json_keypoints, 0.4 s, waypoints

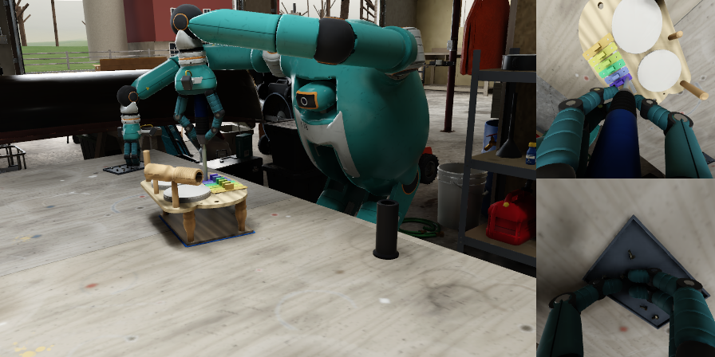R 480 -537 3, 0 0 -100, 58 82 0, 7, tips 0 -13 130, 12 11 131, -12 11 131. L 571 85 202, -5 3 -100, 69 -72 -6, 17, tips 0 17 145, 12 -18 146, -12 -16 147. Base. Camera 1105 1008 383, -59 -76 -26, -79 62 -3
{"right": {"points": [479.2, -536.7, 122.8, 471.9, -547.8, 2.8, 487.2, -526.1, 2.8], "thumb": [0.0, -12.6, 129.6], "index": [11.5, 11.1, 130.8], "middle": [-11.5, 11.2, 130.6]}, "left": {"points": [577.1, 81.0, 322.3, 583.6, 71.3, 201.4, 558.0, 98.0, 203.6], "thumb": [0.0, 17.4, 144.7], "index": [11.5, -17.5, 145.7], "middle": [-11.5, -15.9, 146.8]}, "base": [0.0, 0.0, 0.000]}

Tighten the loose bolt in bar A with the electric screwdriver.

{"right": {"points": [479.7, -536.5, 122.7, 472.2, -547.8, 2.7, 487.8, -525.8, 2.7], "thumb": [0.0, -12.7, 129.6], "index": [11.5, 11.3, 131.0], "middle": [-11.5, 11.6, 131.0]}, "left": {"points": [577.0, 81.1, 325.7, 578.6, 76.9, 205.2, 563.3, 92.8, 206.5], "thumb": [0.0, -7.4, 131.8], "index": [11.5, 8.4, 133.7], "middle": [-11.5, 2.2, 139.5]}, "base": [0.0, 0.2, 0.000]}
